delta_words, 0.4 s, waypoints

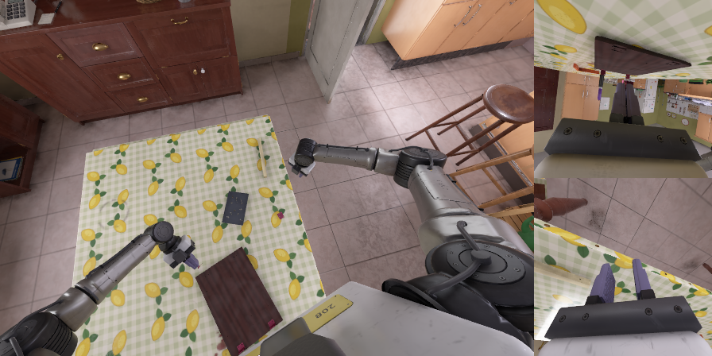R 141 782 339, 0 100 0, 77 0 -64, 30. L -270 776 -38, 56 61 -56, 71 -2 70, 0. Base. Camera 873, 0 93 36, 100 0 0

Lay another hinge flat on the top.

R left 10 down 2 near 18 ccw 26 L right 1 up 2 near 15 tipaway 13 cw 21 tipleft 9
